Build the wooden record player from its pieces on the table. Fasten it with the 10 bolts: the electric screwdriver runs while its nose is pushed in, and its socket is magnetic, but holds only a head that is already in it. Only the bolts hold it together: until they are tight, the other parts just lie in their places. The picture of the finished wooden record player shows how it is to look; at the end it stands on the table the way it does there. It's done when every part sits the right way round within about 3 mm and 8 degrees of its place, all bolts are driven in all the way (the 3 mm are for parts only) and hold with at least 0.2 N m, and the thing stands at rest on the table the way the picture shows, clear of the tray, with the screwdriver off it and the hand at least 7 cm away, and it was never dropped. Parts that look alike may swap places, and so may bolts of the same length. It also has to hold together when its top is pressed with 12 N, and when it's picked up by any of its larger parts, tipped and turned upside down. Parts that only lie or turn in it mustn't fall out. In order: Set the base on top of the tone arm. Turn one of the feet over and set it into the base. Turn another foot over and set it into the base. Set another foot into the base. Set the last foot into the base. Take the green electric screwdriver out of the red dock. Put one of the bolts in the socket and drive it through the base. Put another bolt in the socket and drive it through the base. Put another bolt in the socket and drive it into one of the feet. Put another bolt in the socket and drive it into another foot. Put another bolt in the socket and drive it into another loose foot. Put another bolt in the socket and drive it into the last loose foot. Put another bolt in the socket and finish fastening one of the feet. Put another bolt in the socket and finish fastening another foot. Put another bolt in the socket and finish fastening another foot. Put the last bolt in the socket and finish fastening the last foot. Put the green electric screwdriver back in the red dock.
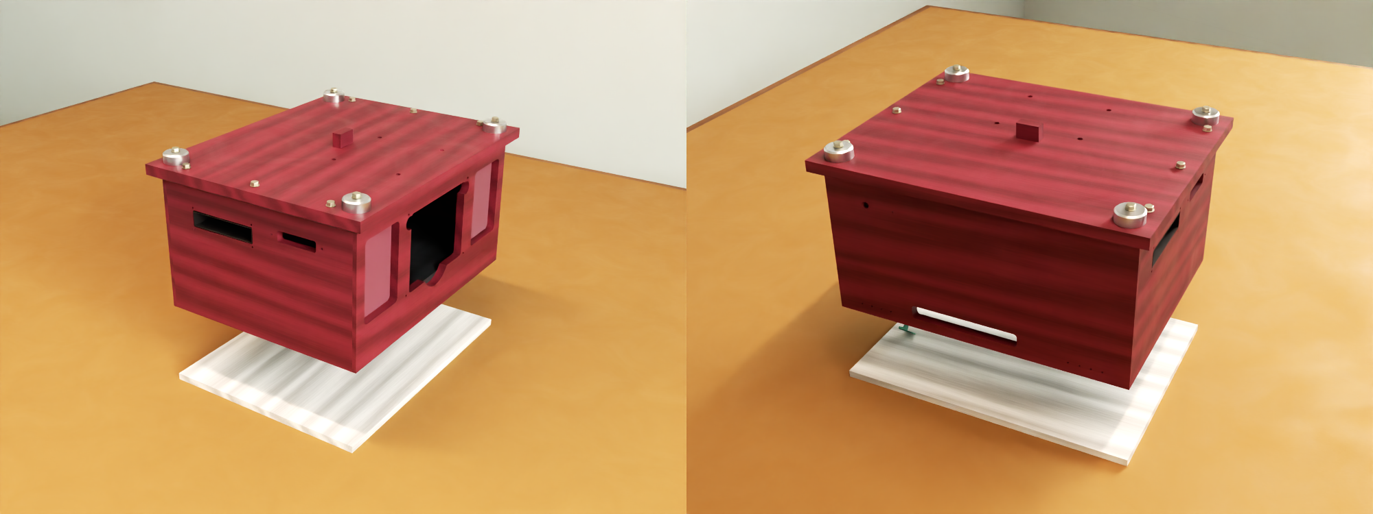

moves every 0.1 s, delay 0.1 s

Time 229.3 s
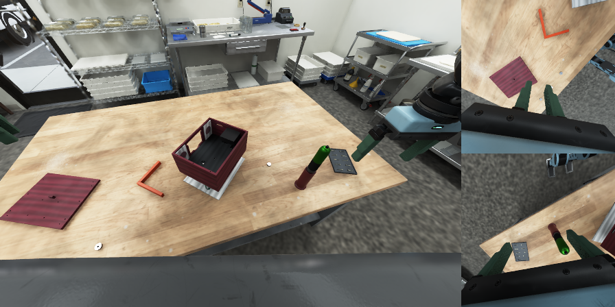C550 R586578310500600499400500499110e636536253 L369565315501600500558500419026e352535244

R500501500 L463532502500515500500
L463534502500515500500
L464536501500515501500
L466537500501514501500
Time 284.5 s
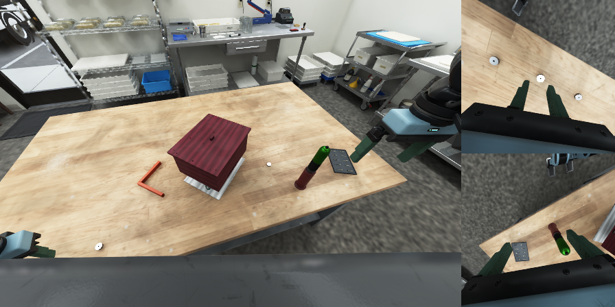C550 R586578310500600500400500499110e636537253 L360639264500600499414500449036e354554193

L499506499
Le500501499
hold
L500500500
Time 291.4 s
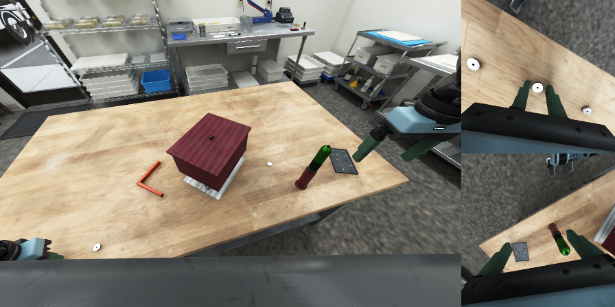C550 R586577309500600500400500499110e636536252 L358648263500600500414500449032e352549200

hold
hold
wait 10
R498500500500501500500 L500498500
R493500501500505500500 L500492500
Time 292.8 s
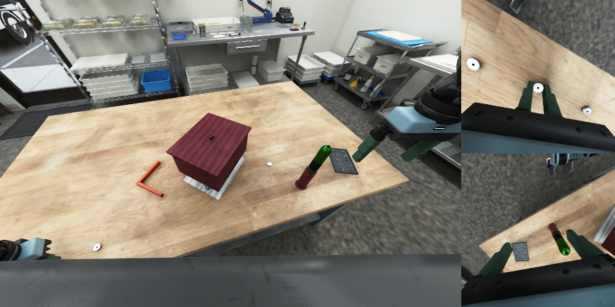C550 R586577309500600500400500499110e636536252 L358648262500600500414500449020e352549200

R485499501500511500500 L502484501500498501500
R473497501500519500500 L507473504500491501500
R463496501499524503500 L513465506500485500500
R458498501498524510500 L516463507500481500500e503502490
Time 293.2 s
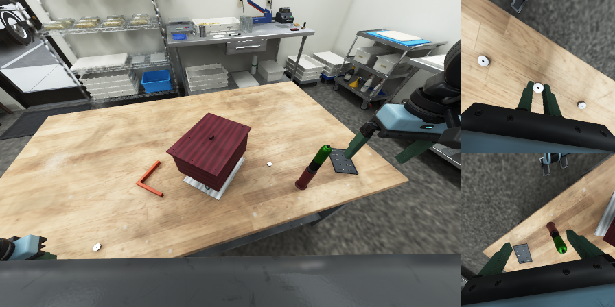C550 R580576310500600500401500516110e634535257 L360641263499600500417499444020e352548197

R458500501497522515500 L519465507500477500500
R460500502497519518500 L521469508500473500500
R464500502497516517473 L522474508499470500500e498503506
R470499502497512514500 L524476511500469500500
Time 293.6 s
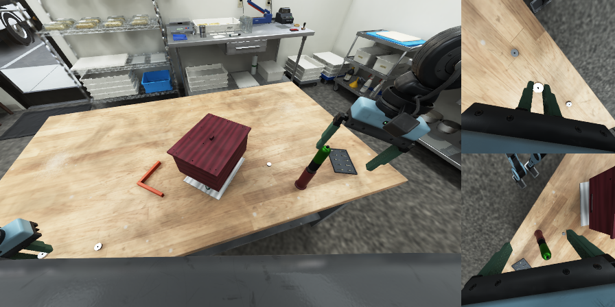C550 R562577311481598498413484547110e631535263 L368627267499600500441499419020e353550195

R475499501497510512460 L525478511500469499500
R477498501497509511463 L527478511499470496500
R477499501496508511460e498500503 L529480511497470493500e495503518
R476499501496508511467 L531482512496470490500
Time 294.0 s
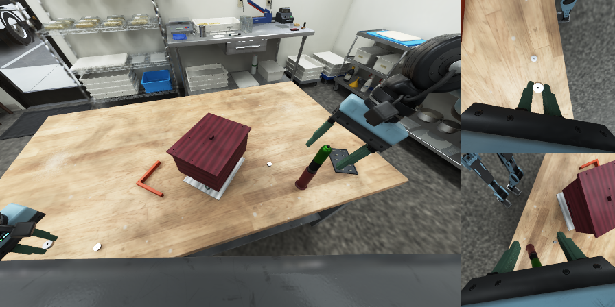C550 R550575311463593499427472562067e630536265 L379616271501600499483500401020e352549200

R475498502496509511474 L533483513496471489500
R473498501495510512500 L534483513496472488500
R468497502493511514500 L535482513496472488500
R459498503490513518500 L535482515494471488500
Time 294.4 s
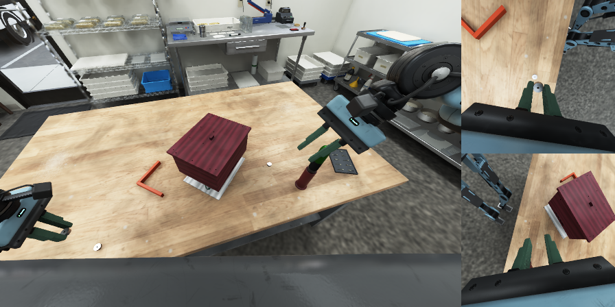C551 R539575312448585499441465573027e629537267 L393608276517598497526493404020e350550208

R453498503488515521500e493509512 L537483515492472488500
R453498501485514522500 L540483514491473488500
R457497499484513523500 L541483512490473488500
R460495500483512523500 L541484512489473488500
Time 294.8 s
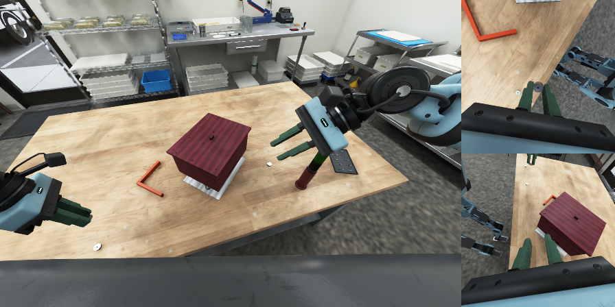C551 R520574312425566497468467589027e626541272 L409601283535594498561476424020e349548218

R468495501485510519500e493515509 L540484513488473488500
R483497502492506511500 L538483515486474488500
L537483516485476488500
L537486515484477488500
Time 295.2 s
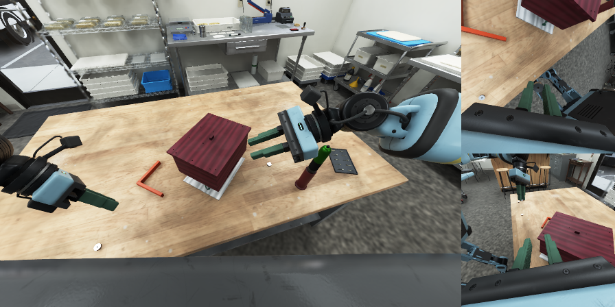C551 R506572313410544498488480597027e623547276 L427593289551586499578453459020e349546230

R501500500 L537487514483477488500
L536486513483476488500
L536485513482477488500
L535485512481479488500
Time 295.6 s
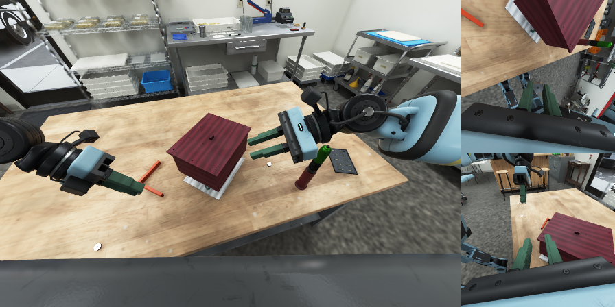C551 R506572313410544498488480597027e623548276 L443587295566575499575434502020e351544241

L534485513479481488500e508494525
L532486513478482488500
L532487514478482489500
L532488514478482488500
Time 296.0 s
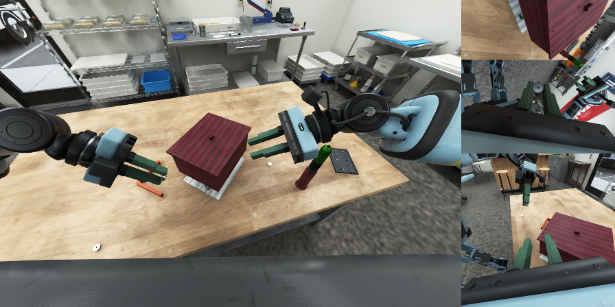C551 R506572313410544498488480597027e623547275 L457580300578562498556430544020e355541252

L531489514477483488500
L528491511475485488500
L525492510474487488500e510502518
L523492509474488488500
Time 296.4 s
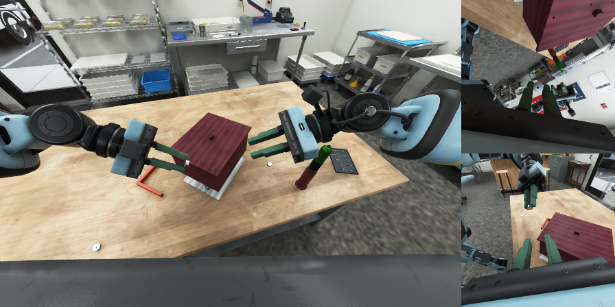C551 R507571313410544498488480597027e623547275 L471575306588548500530445578020e360542262

R495499500497501504500 L522492509474489488500e509516515
R483498501489504512500 L522494509474489488500e508527513
R475497502485505520500 L522493510476490486500e509532511
R477495501488504524500 L521491508481494481500
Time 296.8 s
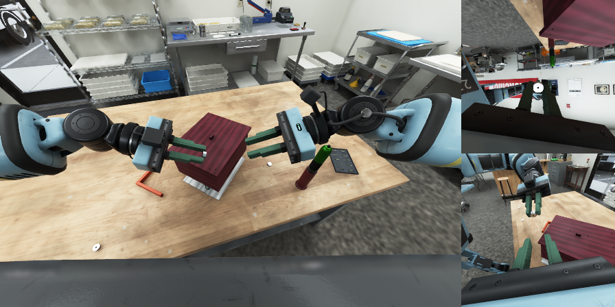C550 R503571313407536498492486599027e622550277 L481572310595531500508477597020e364547269

R485496501492502524500e492547497 L518492507487497479500
R491497501495501519500 L512494505492498483500e510543501
R495497501497501512500 L507495503495499488500
R497498500499501506500 L503498502
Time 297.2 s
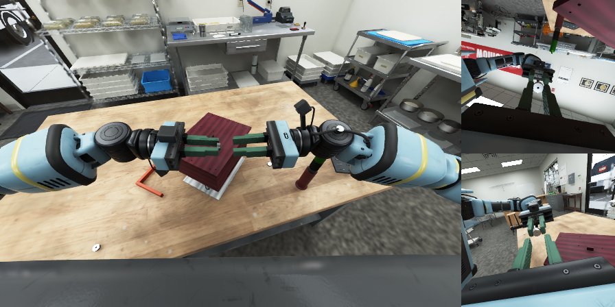C551 R496569313400505498498499600027e618568276 L489569313600505502499499600020e368564271

hold
hold
hold
hold
hold
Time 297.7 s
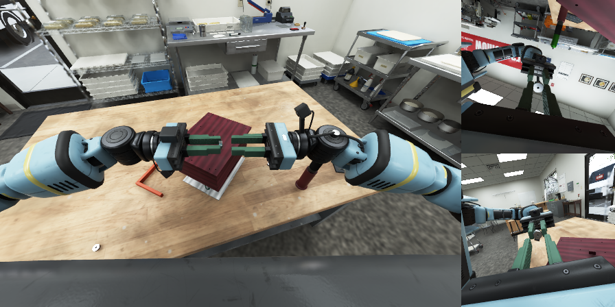C550 R495569313400500499499500600027e617571276 L489568313600500502498500600020e369568271

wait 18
R499500500
R497500499
R495499499500499500500
R494499499
R494499500
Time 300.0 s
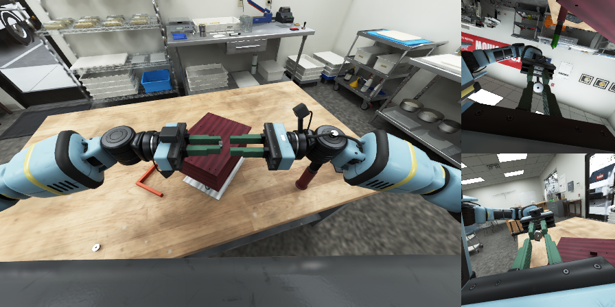C550 R494568313400500498498500600027e617572277 L489568313600500502498500600020e369568271

R494499500
R494499500
R494500500
R494500500
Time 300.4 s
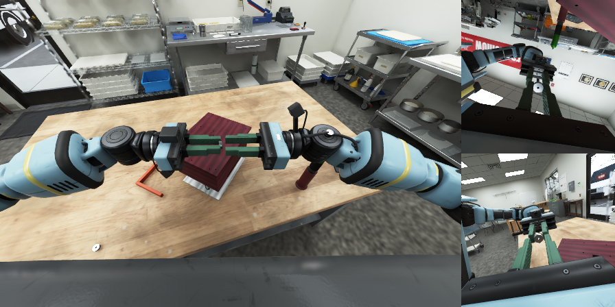C550 R492568313400500498498500600027e615571278 L489568313600500502498500600020e369568271

R494499500
R494499500
R494500500
R501500500
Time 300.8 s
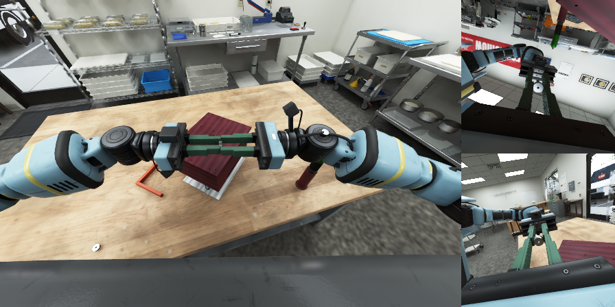C551 R489568313400500498498500600027e613571280 L489568313600500502498500600020e369568271

hold
hold
hold
hold
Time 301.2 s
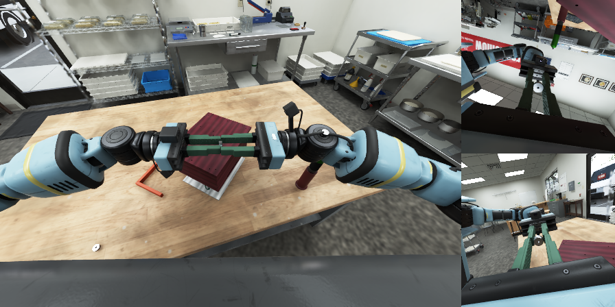C551 R489568313400500498498500600027e614571280 L489568313600500502498500600020e369568271

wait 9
R500500500500500500473
hold
hold
hold
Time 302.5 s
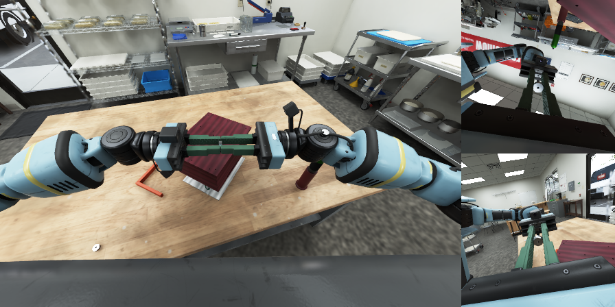C550 R489568313400500498498500600020e614571280 L489568313600500502498500600020e369568271

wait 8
L500500501500500500515
L500500501500500500513
L500500500
hold
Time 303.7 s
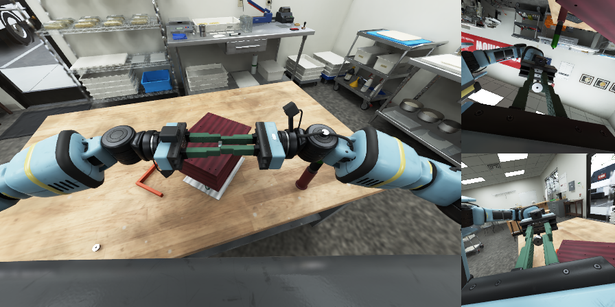C551 R489568313400500498498500600019e614571280 L489568313600500501499500600033e369568271

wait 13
R502500500 L498499500
R507500500 L492498501500499500500
R510501500501500496500 L486499501500499503500e491495491
R510503500502499488500 L481502499500500511500e488482491
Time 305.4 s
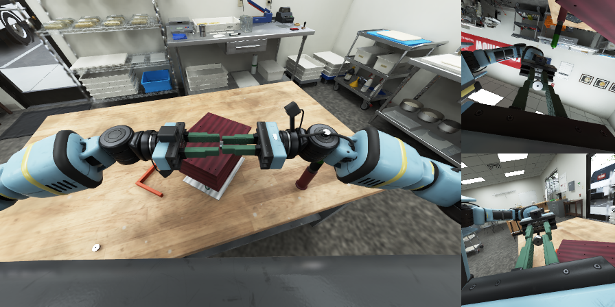C551 R491568313400500498498500600019e614571279 L488568313600500502498501600033e368568270

R506504501503499481500 L477504498500500519500e486469492
R500506502505499475500e497446514 L474505498500500526500e488463493
R496508502506498472500 L468507498499500530500
R495509503508497471500e480443519 L460506497499500531500
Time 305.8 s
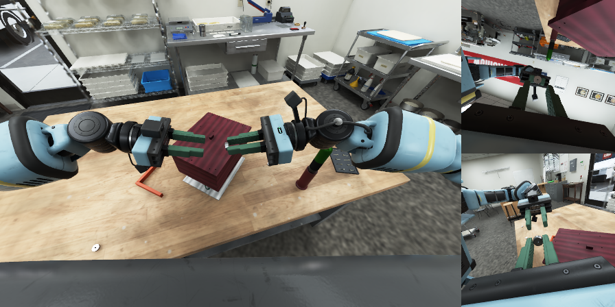C551 R493570313403525497496496600019e616554282 L478569313597526502498500600033e363557266

R494511503508496471500 L453506496499500530500
R493511502508495471500 L448504496500500530500
R493510502508495471500 L444504496500500530500
R494512502507494472500 L444506495499500529500
